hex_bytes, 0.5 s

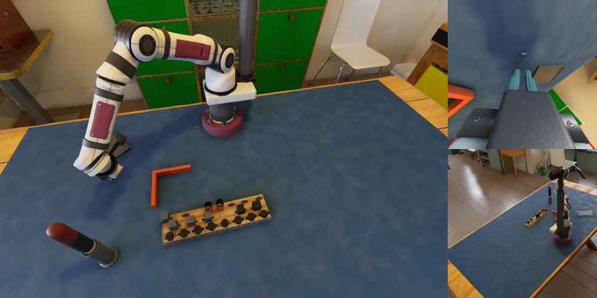R -383 575 401, -29 83 48, -81 -48 34, 11. Camera 614, -2 77 64, 100 3 0

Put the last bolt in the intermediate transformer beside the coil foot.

8107F17FE6307783F1DC7
